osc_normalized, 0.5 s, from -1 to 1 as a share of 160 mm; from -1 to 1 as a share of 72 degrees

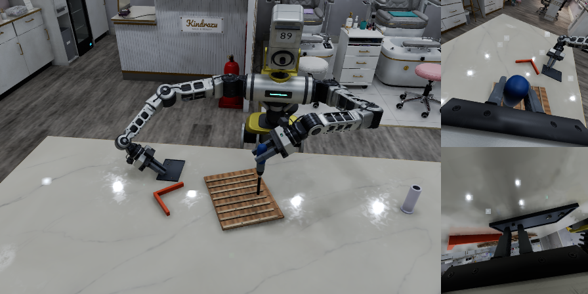R 387 -473 23, 0 77 -64, -100 1 1, 14. L 548 -67 265, 25 -81 -52, -96 -29 1, 34. Base. Camera 1492 -57 940, -82 -12 -57, -15 99 0

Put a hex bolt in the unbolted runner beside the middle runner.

[-0.002, -0.004, -0.032, -0.005, -0.001, 0.000, 0.99, 0.000, 0.000, 0.000, 0.000, 0.000, 0.000, 1.00, 0.000, 0.000, 0.000]
